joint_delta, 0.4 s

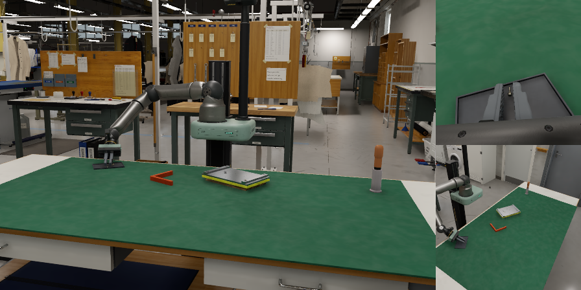R joints 107 91 55 88 2 35 67, 408 -438 23, 83 31 -47, 35 -94 0, 13. Torso joints 572. Base. Camera 2299 567 532, -95 -23 -20, -23 97 1

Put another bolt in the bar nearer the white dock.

R493507498488499505496503 B500500500
